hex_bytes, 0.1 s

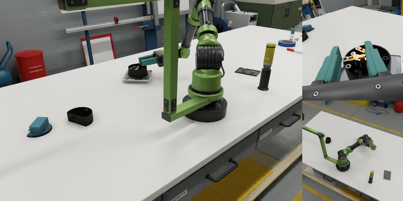R -48 414 1273, -94 11 -31, -31 3 95, 42. Camera 1269, -1 44 90, 100 2 0

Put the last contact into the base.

7E57FF7FD800800800942
